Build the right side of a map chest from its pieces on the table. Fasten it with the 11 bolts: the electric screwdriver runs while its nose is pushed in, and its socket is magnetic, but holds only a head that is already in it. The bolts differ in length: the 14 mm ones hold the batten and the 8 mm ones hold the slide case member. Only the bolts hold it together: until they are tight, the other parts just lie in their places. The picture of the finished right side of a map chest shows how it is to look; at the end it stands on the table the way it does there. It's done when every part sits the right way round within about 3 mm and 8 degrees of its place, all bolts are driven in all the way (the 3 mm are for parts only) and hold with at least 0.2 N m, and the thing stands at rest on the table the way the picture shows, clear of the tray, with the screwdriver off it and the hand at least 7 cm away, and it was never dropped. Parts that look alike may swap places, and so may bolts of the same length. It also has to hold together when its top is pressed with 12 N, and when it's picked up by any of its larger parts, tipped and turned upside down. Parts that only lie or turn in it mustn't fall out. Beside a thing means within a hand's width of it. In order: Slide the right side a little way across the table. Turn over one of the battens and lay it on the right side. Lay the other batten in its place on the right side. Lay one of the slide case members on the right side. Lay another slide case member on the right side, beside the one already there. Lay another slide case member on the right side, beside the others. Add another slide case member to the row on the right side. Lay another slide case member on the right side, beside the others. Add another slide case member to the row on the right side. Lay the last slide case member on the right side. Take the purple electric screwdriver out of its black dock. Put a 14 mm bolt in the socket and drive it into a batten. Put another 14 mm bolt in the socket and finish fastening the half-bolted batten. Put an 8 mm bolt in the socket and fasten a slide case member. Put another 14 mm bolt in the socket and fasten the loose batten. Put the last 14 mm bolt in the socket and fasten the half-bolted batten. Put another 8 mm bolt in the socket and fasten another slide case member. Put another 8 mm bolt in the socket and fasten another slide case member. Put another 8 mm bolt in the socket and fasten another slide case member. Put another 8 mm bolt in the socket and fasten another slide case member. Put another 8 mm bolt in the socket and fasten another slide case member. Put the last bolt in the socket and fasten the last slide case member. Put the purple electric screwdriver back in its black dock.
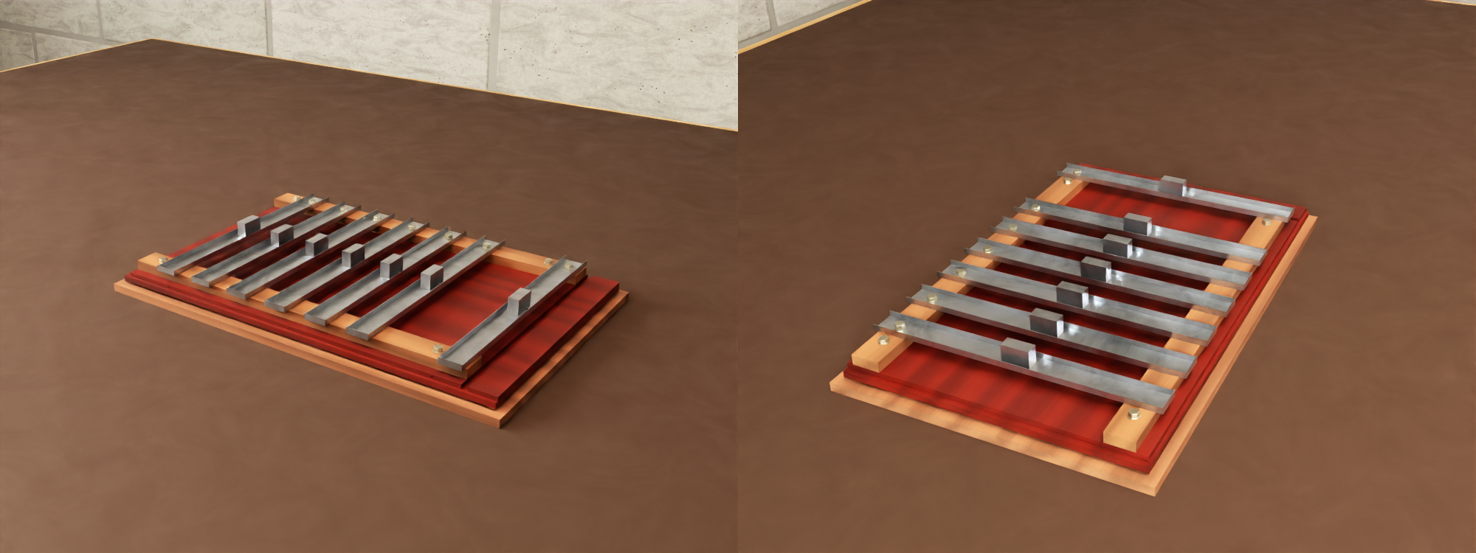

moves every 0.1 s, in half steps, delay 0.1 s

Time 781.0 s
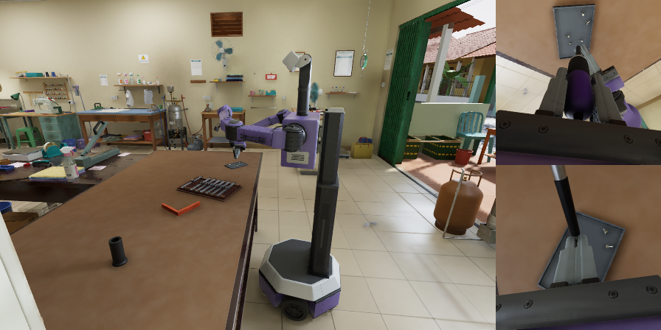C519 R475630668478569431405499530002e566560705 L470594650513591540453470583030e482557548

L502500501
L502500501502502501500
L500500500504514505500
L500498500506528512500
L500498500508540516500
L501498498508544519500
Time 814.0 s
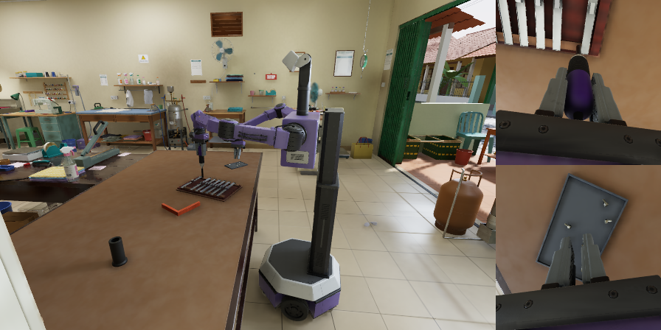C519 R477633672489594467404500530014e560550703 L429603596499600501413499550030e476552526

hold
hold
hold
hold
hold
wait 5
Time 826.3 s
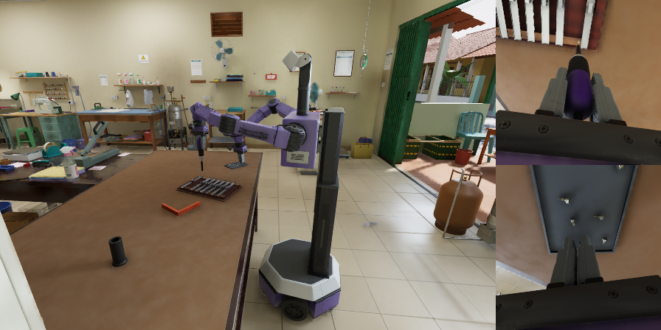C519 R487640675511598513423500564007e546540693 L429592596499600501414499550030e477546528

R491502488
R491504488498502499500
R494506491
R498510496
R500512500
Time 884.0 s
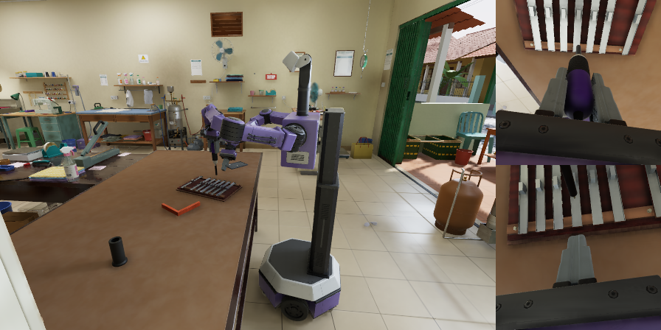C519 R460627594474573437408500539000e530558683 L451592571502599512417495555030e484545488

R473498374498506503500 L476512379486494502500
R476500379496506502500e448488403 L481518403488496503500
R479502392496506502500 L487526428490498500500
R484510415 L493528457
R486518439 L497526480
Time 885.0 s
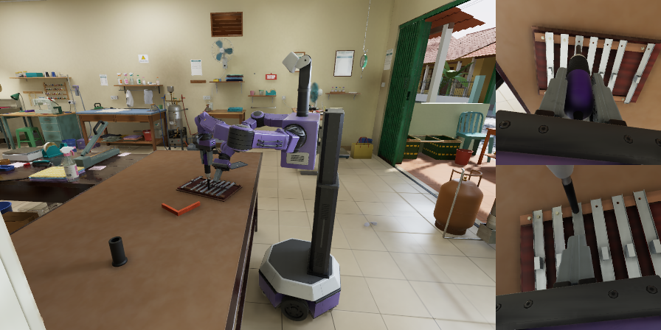C519 R452631559470571436409500542000e515559656 L446600544500600502415499553030e491550474

hold
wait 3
L500498500499500502500
hold
hold
hold
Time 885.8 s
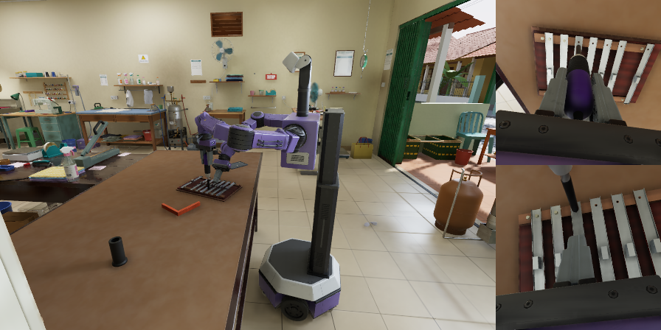C519 R452632560470571436409500542000e515559655 L446600544500600501415499553030e491550474

hold
hold
hold
hold
hold
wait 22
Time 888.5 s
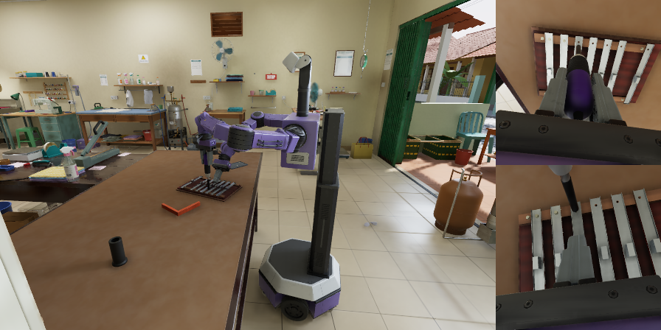C519 R452632560470571436409500542000e515559655 L446600544500600501415499553030e491550474

hold
hold
hold
hold
hold
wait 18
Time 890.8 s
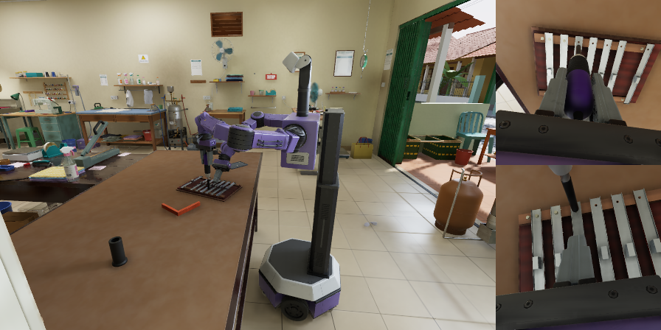C519 R452632560470571436409500542000e515559655 L446600544500600501415499553030e491550474

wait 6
R503502500 L499498494
R504506498 L495498486
R504508498 L495500486
R503508500 L497502490
L500504497
L500504500
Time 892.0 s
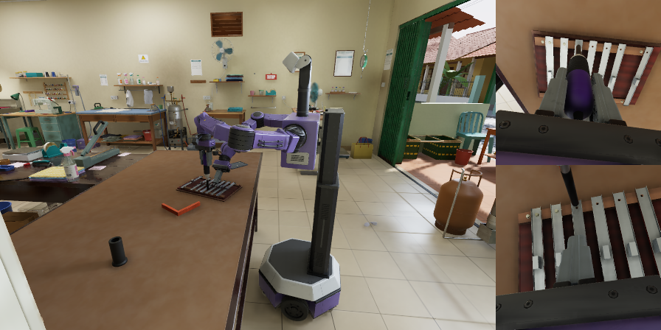C519 R453633559470571436409500542000e515560655 L445600543500600501415499553030e492550473

L502504501
L502504501
L502506501
L502506501
hold
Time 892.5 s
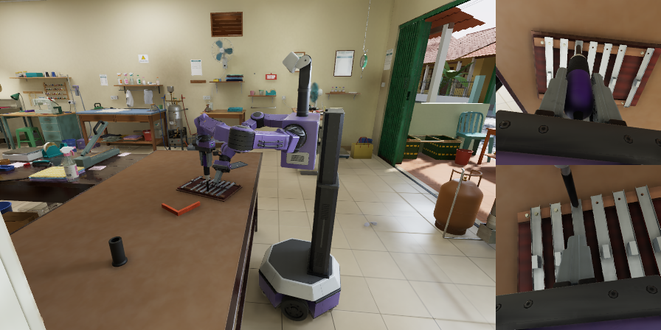C519 R453633559470571436409500542000e515560655 L445601543500600501415499553030e492550473

hold
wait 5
R501500498
R501502498499502502500
R504504498
R503506500
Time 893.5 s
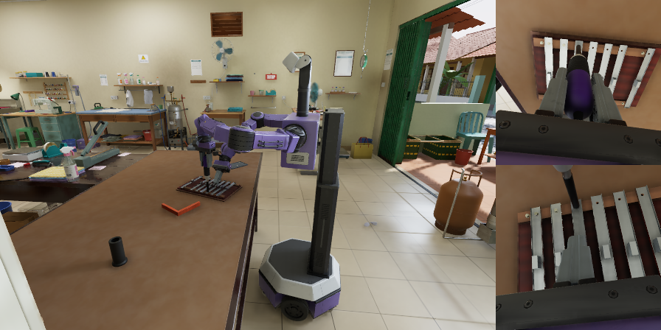C519 R453633559470571436410500543000e515560655 L445602543499600501415499553030e492551473

R503508500
R500510500
R500508500
hold
hold
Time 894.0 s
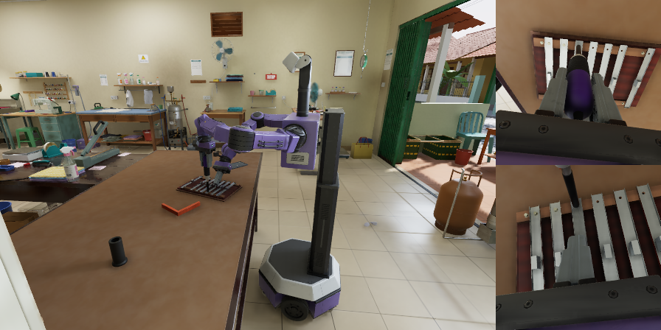C519 R453634559469570436410499543000e515560655 L445602543499600501415499553030e492551473

R499506502
R497506500
R496506502
hold
R499506502
R499502502
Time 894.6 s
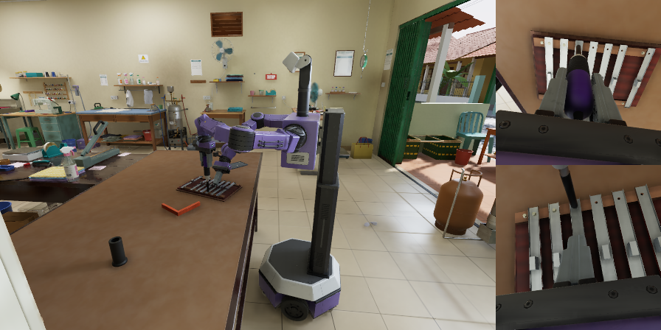C519 R452634559469570436410499543000e515561655 L445602543499600501415499553030e492551473

R499498502
R499496502
R500492500
hold
R501494498
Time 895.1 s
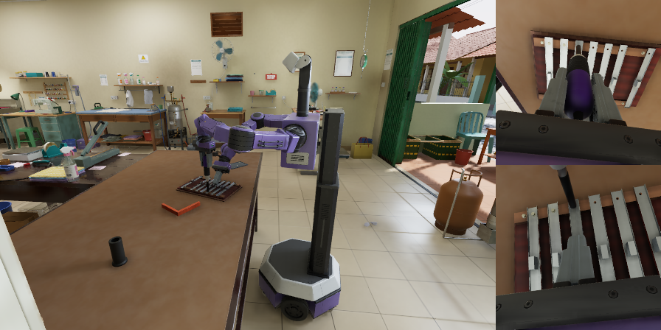C519 R452634560469570436410499543000e515561655 L445602543500600501415499553030e492551473

hold
hold
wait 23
R504500498
R505500496
R505504496
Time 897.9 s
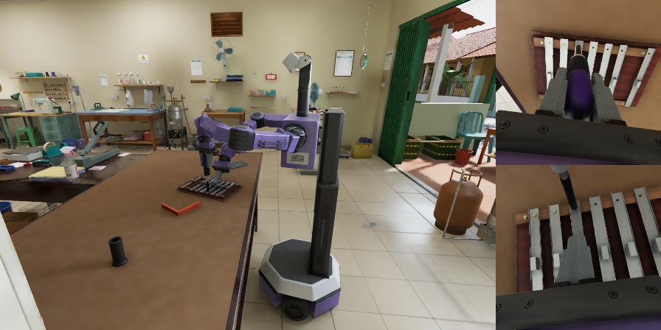C519 R452633559469570436410500543000e515560655 L445602543500600501415499553030e492551473

R501506498
R502508501
R502508501
hold
hold
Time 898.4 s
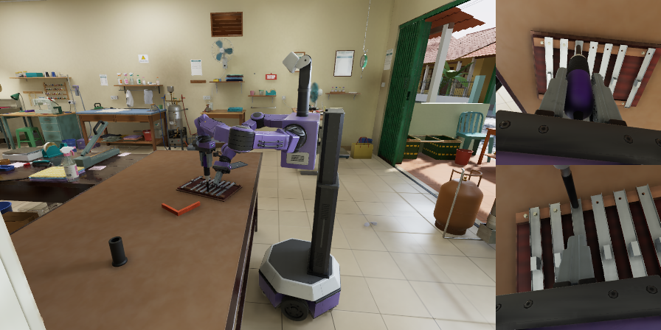C519 R453634559469570436410499543000e515560655 L445602543500600501415499553030e492551473

R499504502
R498504503
R495504504
R495504504
hold
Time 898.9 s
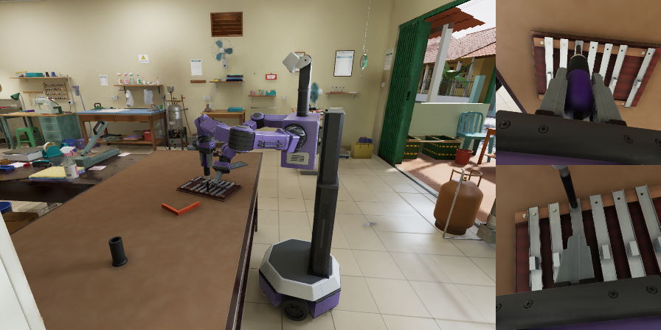C519 R452634559469570436410499543000e515561655 L445602543500600501415499553030e492551473

hold
R500502500
R500498500
R500496500
R500492500
hold
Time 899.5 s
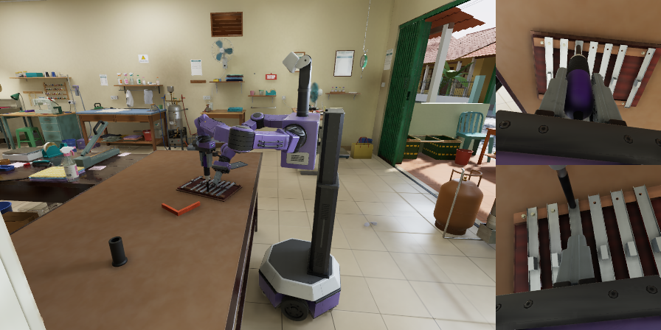C519 R452634559469570436410499543000e515561655 L445602543500600501415499553030e492551473

hold
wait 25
R503500500 L500500500
L500502500
R504500498 L500504500
L500508500
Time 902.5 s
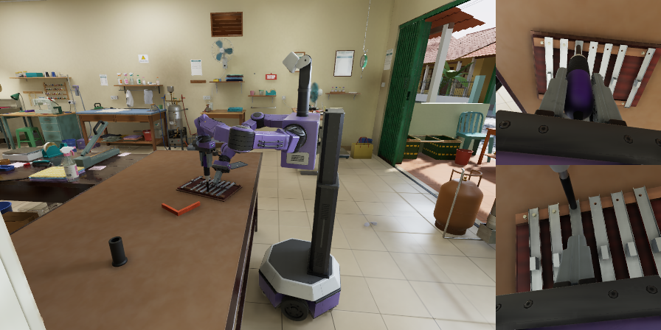C519 R452633559469570436410499543000e515560655 L445602543500600501415499553030e492551473

L498510499
R500500500 L498512499
R500502500 L498512499
R500506500
R500510500
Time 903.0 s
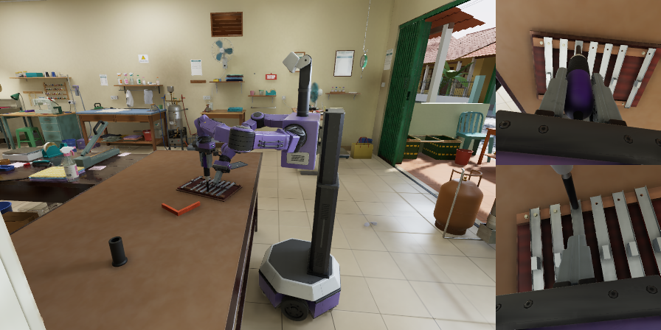C519 R453633559469570436410499543000e515560655 L445603543500600502415499553030e492551473

R499510502
R499510502
R499510502 L500508500
hold
hold
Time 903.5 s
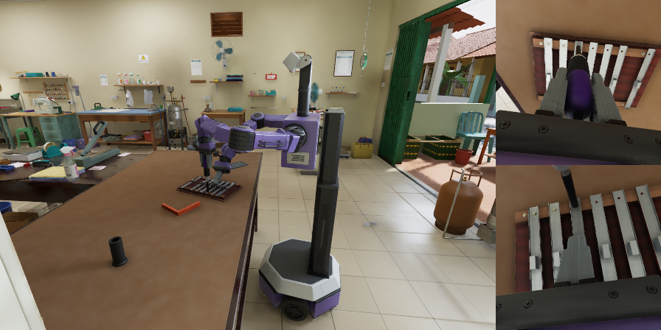C519 R453634559468570436410499543000e515561655 L445603543499600501415499553030e492551473

hold
hold
hold
hold
hold
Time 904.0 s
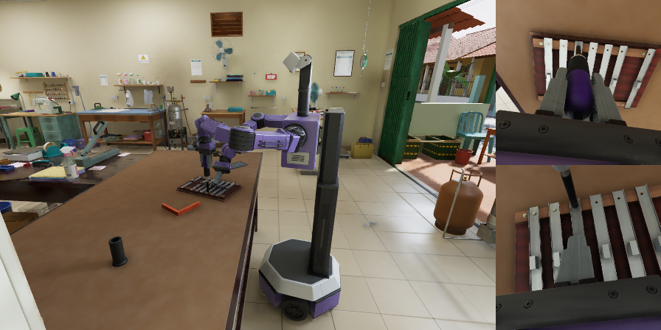C519 R453634559468570436410499543000e515561655 L445603543499600501415498553030e492551473

hold
L500510500
hold
L499510502
L497510500
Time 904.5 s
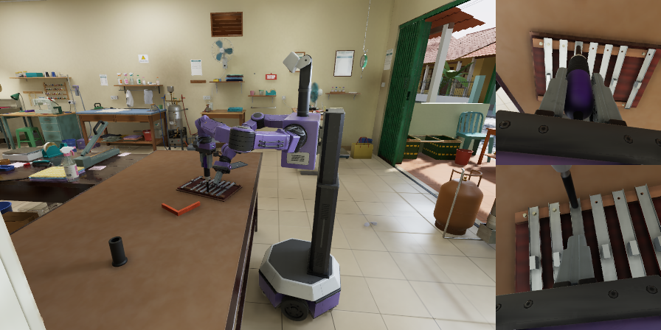C519 R453634559468570436410499543000e515561655 L446603543499600501415498553030e492551473

hold
hold
L500508500501500498500
hold
hold
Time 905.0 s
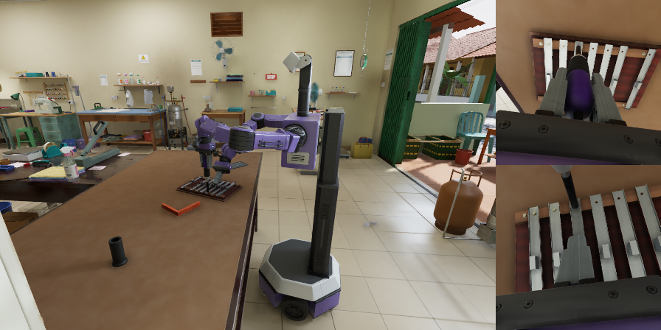C519 R453634559468570436410499543000e515561655 L445603543499600501415499553030e492551473

hold
hold
L500510500
L497510500
hold
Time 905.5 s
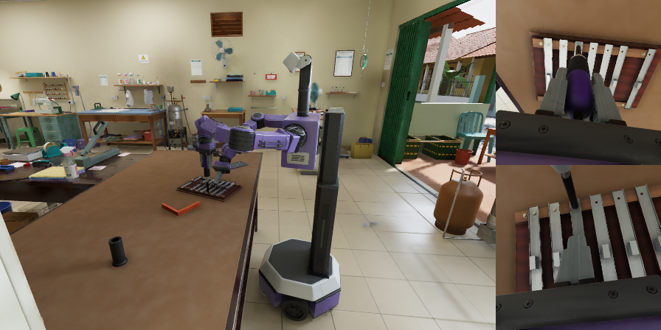C519 R453634559468570436410499543000e515561655 L445603543499600501415498553030e492551473

L497510500
hold
hold
hold
hold
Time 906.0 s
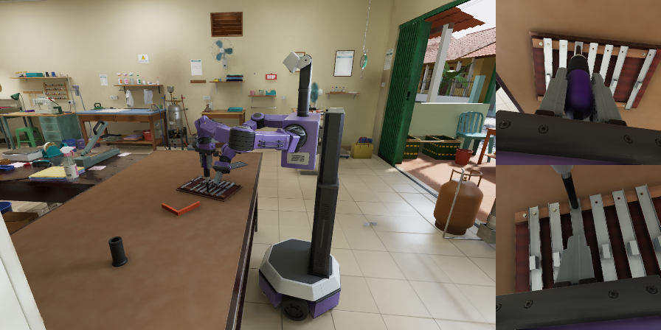C519 R453634559468570436410499543000e515561655 L445604543499600501415499553030e492551473

hold
L499510502
hold
hold
hold
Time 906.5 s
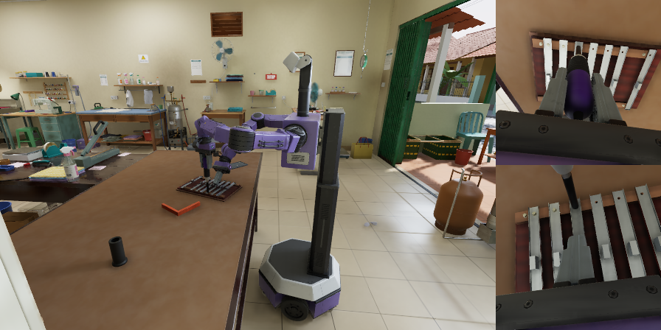C519 R453634559468570436410499543000e515561655 L445604543499600501415499553030e492551473

hold
hold
hold
hold
hold
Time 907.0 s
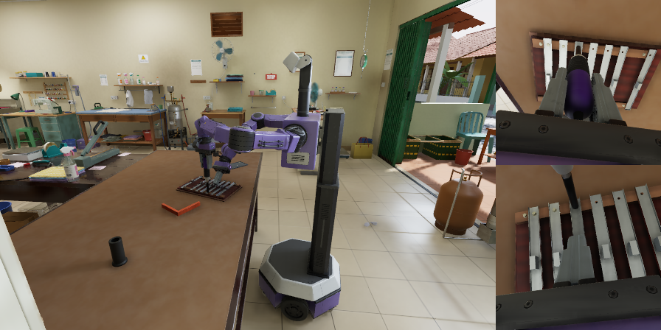C519 R453634559468570436410499543000e515561655 L445604543499600501415499553030e491551473

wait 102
L500508500
L498506499501498498500
L498498499501496498500e501508496
L498490499501494498500
R498506499 L500474500501494498500
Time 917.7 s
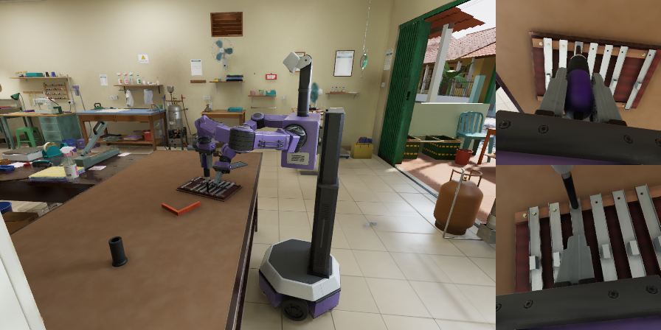C519 R453634559468570436410499543000e515561655 L445603543499600501415499552030e492551473

R500500500 L501456498500494500500
R500486503504502498500 L500438500500496500500
R502470507504504498500 L500440500
R504456521506512495500 L499452502
R512456544512524491500 L500468500
